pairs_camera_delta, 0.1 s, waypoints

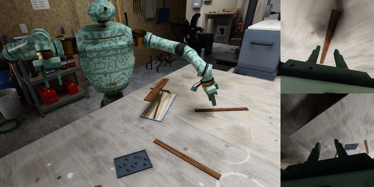R -416 -47 796, 16 95 27, 90 -25 37, 46. L 424 45 970, 39 80 44, 2 -49 87, 46. Base. Camera 601, -6 -87 -48

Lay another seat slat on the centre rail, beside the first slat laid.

R: position x=+0 y=+0 z=+0 | L: position x=-1 y=+5 z=+3 rotation rx=-0.2 ry=+0.1 rz=+0.0 | base forward=+0 left=+0 turn_left=+0.0
